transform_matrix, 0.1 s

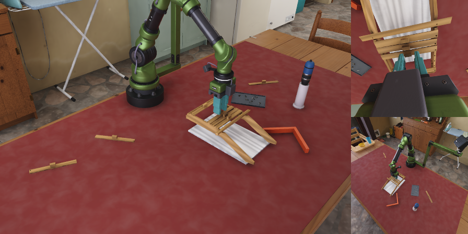R 388 49 110, 0 0 -100, 4 -100 0, 26. Camera 985 -755 771, -59 56 -58, 69 73 1
matrix: 0.999 0.044 0.003 0.388 0.044 -0.999 0.002 0.049 0.004 -0.002 -1.000 0.110; gripper: 0.026

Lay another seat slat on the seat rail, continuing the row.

matrix: 1.000 0.026 0.004 0.379 0.026 -1.000 0.002 0.028 0.004 -0.002 -1.000 0.130
